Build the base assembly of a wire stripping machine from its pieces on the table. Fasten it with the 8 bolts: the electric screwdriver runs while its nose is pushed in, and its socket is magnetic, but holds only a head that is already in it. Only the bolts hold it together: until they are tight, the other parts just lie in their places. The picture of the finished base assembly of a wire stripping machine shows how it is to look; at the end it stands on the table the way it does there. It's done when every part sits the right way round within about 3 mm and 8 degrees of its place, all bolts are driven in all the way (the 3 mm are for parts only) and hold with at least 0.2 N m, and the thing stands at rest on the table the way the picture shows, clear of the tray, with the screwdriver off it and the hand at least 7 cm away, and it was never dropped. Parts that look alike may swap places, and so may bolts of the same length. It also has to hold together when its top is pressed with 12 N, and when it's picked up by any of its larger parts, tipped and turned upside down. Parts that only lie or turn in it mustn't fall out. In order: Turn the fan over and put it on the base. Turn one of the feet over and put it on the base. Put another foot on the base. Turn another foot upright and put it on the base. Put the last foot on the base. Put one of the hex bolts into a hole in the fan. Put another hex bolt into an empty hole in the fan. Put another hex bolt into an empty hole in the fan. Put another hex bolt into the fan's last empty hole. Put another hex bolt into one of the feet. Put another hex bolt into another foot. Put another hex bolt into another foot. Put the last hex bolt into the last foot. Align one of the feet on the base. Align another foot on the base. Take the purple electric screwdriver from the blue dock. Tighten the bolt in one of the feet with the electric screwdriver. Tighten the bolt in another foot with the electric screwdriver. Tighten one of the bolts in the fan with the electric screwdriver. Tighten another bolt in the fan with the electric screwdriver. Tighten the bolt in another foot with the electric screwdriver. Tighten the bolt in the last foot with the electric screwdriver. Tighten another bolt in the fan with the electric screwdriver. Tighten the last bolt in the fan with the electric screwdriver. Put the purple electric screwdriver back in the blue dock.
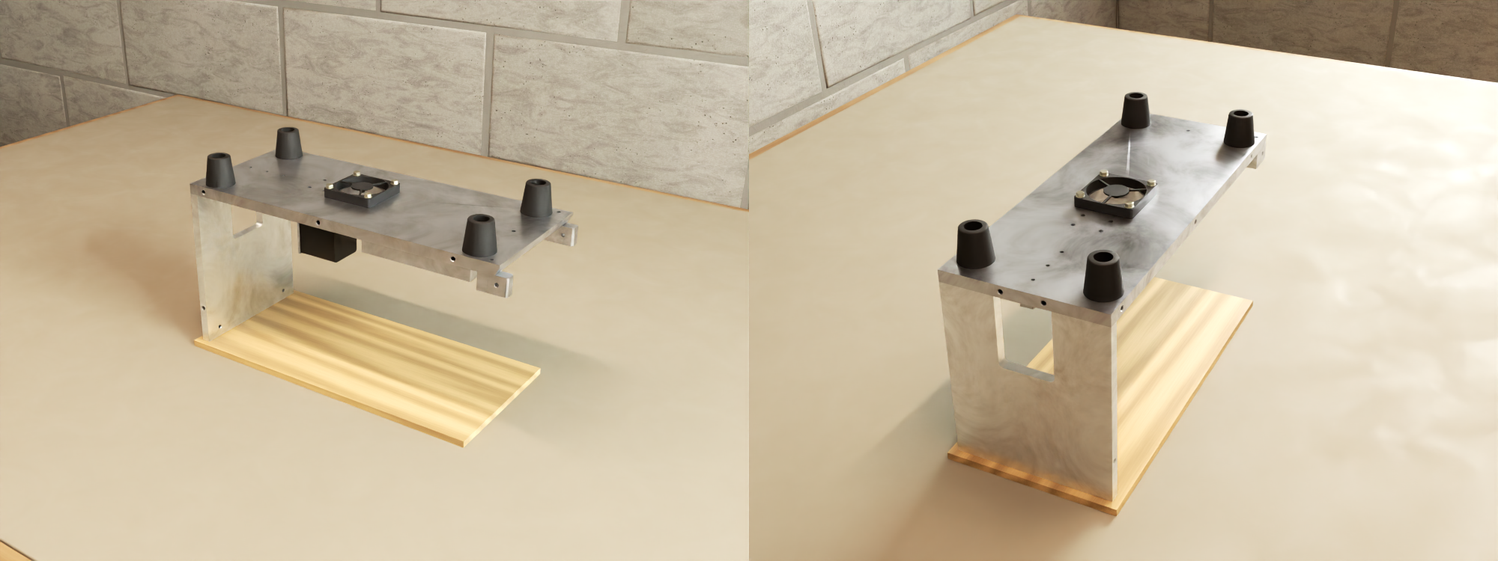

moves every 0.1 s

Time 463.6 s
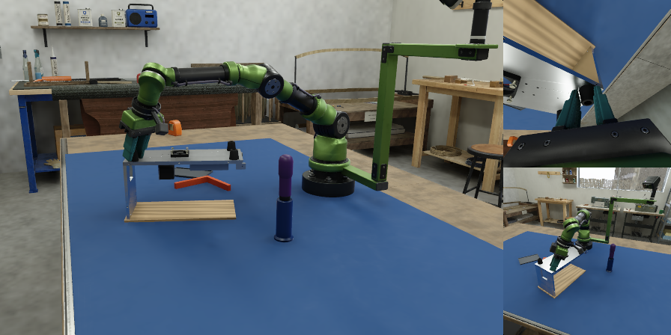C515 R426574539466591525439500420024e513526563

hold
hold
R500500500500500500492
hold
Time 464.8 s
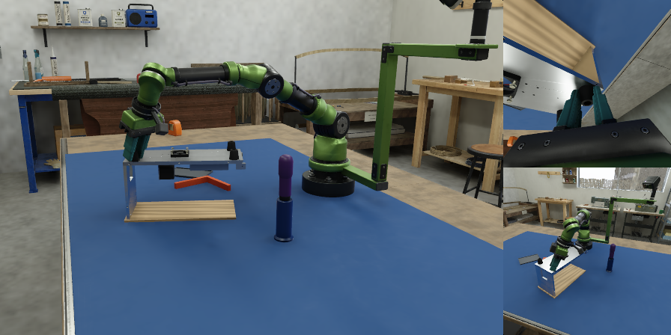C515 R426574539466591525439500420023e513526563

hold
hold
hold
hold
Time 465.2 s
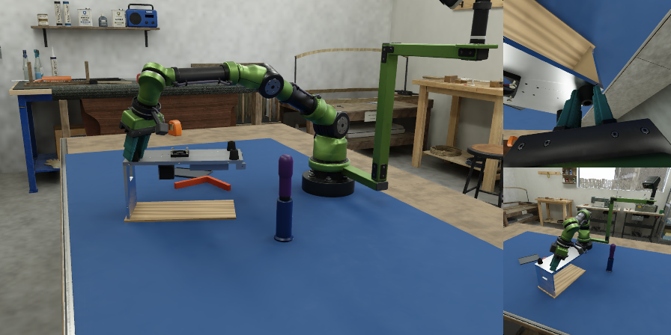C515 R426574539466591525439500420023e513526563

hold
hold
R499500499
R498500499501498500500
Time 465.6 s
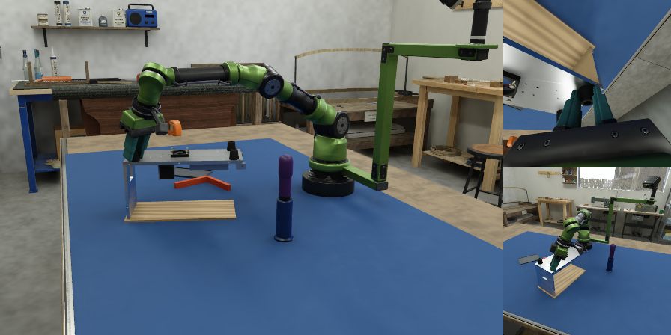C515 R426574539466591525439500420023e513526562

R497500500501497500500
hold
hold
hold
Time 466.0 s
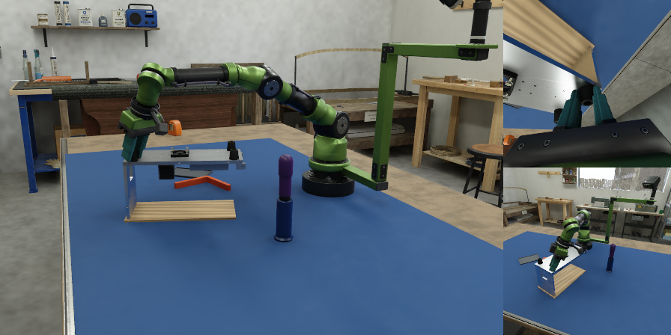C515 R425574539466590525442500419023e512527563

hold
hold
hold
hold
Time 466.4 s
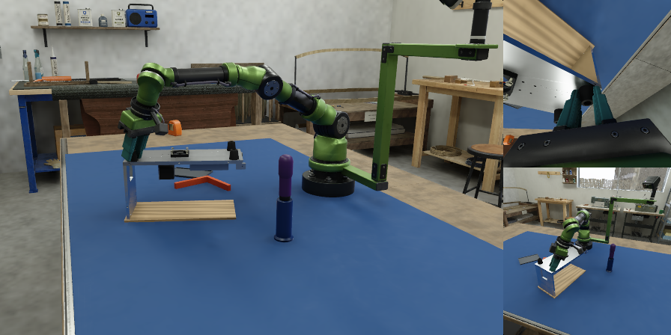C515 R425574539466590525442500419023e512527563

hold
hold
hold
hold
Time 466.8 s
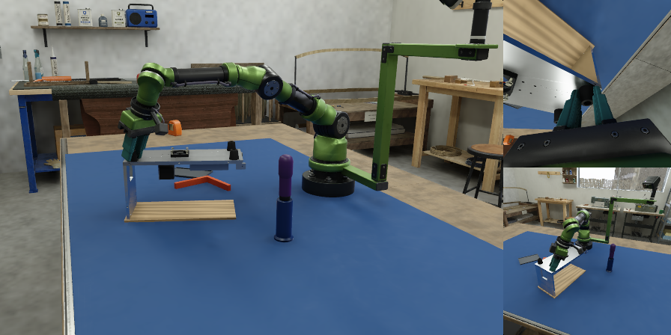C515 R425574539466590525442500419023e512527563

hold
hold
hold
hold
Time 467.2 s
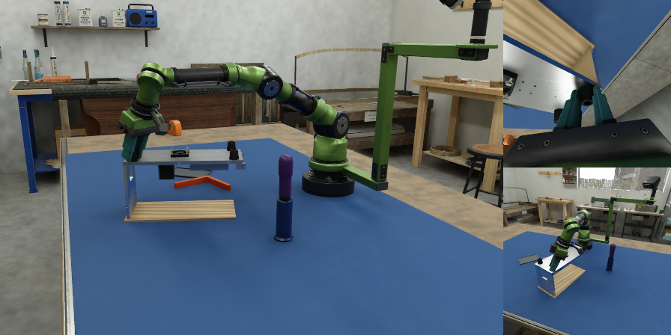C515 R425574539466590525442500419023e512527563

hold
R501501500500501501500
hold
hold
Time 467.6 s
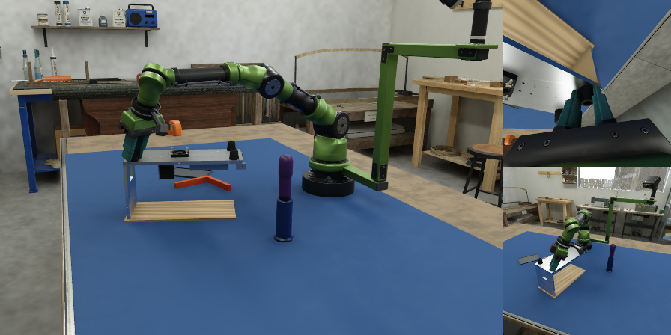C515 R425574539465590525441500419023e513526562

hold
hold
hold
hold
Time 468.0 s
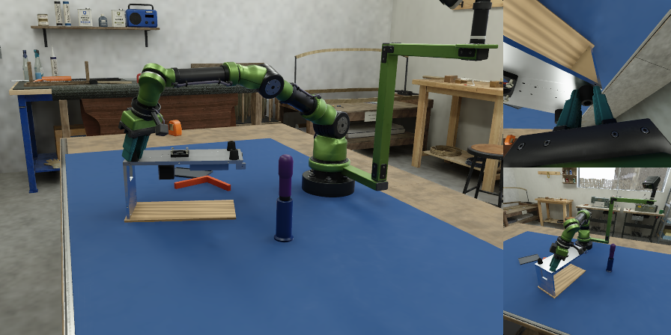C515 R425574539465590525441500419023e513526562

hold
hold
hold
hold
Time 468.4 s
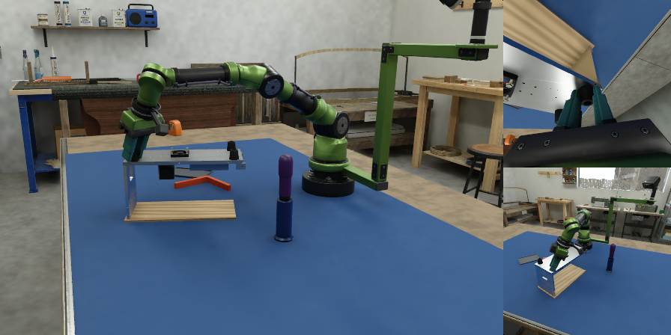C515 R425574539465590525441500419023e513526562

hold
hold
hold
R500501499500500500514
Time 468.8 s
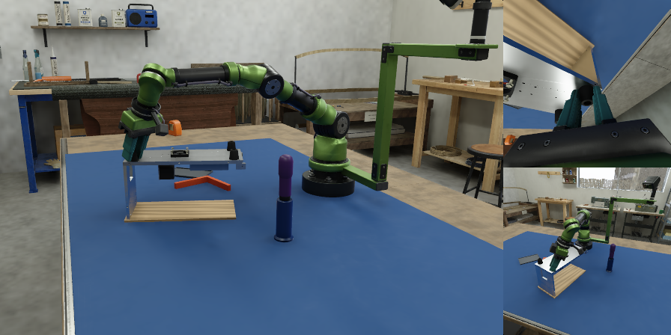C515 R425574539465590525441500419023e513526562

hold
hold
hold
hold
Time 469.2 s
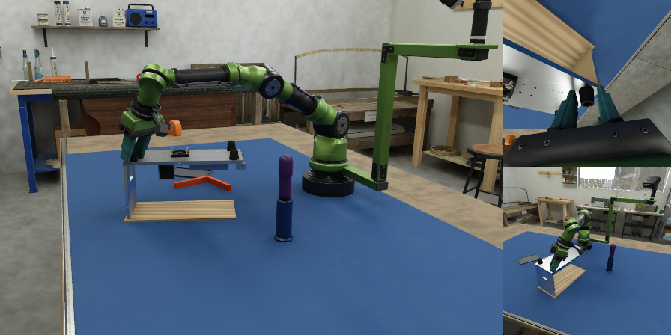C515 R425574539465590525441500419035e513526562

hold
hold
hold
hold
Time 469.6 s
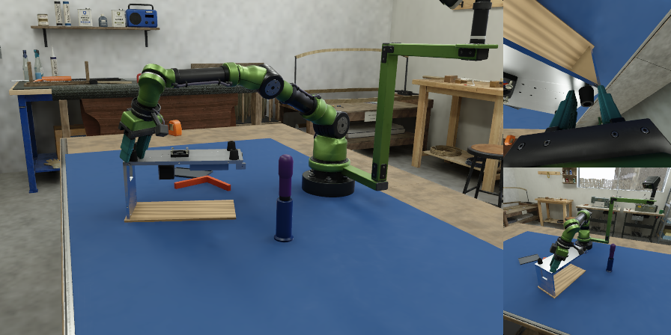C515 R425574539465590525441500419037e513526562

hold
hold
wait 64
R500498500
R501491500
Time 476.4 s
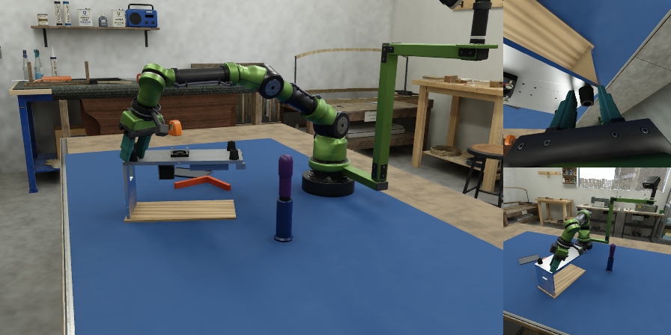C515 R425574539465590525441500419037e513526562

R503484500499500499500
R514480501497498495500
R527480502496496491505
R536485502494495488500
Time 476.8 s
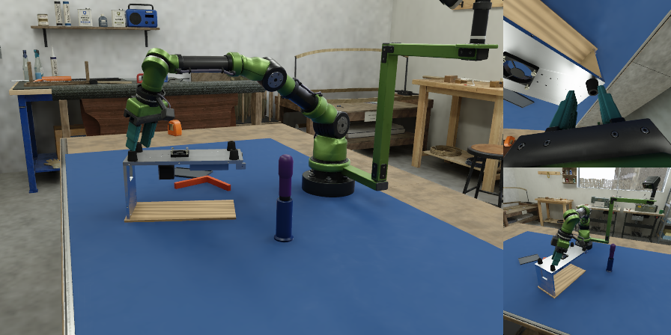C515 R430567539469592522443500418037e516520565

R539490503493495486500
R541494503492495485500
R543496503492495485500
R545497502493494485500
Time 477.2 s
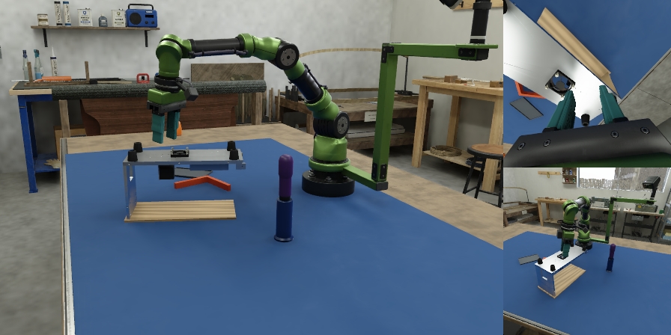C515 R449562541490599509451502413042e524507571

R546498502493494485500
R545500502492494485500
R545501502492495484500
R545500502493495484500
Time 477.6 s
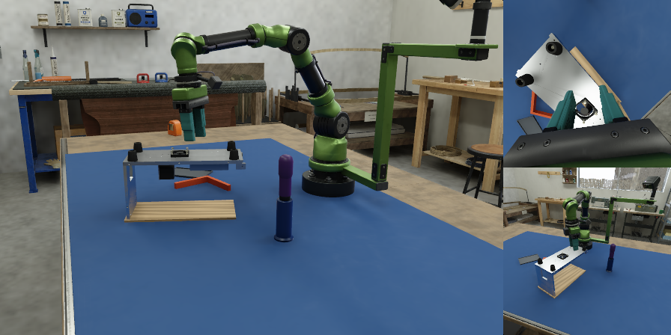C515 R469562542512599497459503409042e532499579

R544500502493494485500
R542499503493495486500
R539500503493495487500
R530506502495496489500
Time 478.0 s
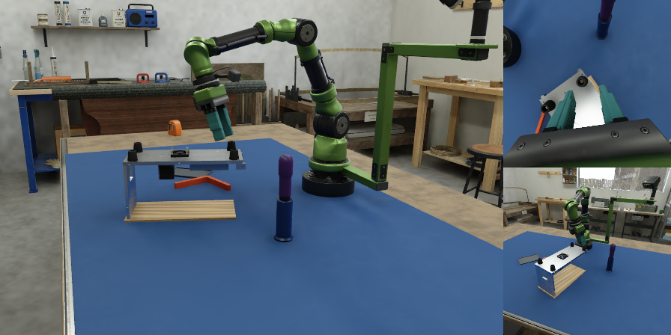C515 R488561544533594489468500405042e537494585

R520512501497497492500
R510514501498499496500
R503512501
R500506501
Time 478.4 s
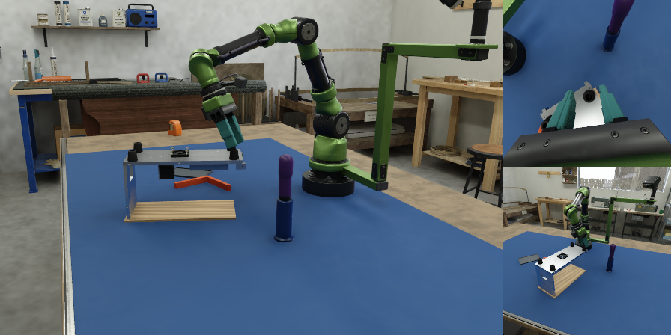C515 R493567544540591487470499405042e537493586

hold
hold
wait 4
R500501500
hold
